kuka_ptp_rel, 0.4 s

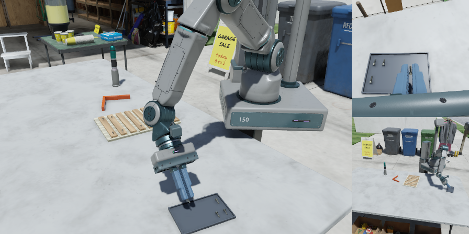R joints 35 49 -13 110 88 54 30, 533 -260 62, 63 36 -68, 50 -86 0, 6. Torso joints 509. Base. Camera 1093 -254 556, -89 -5 -44, -6 100 0

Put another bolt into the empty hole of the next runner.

PTP_REL {A1 0.19, A2 -4.77, A3 -7.38, A4 4.74, A5 -10.66, A6 -3.53, A7 3.77}
GRIP(0.0)
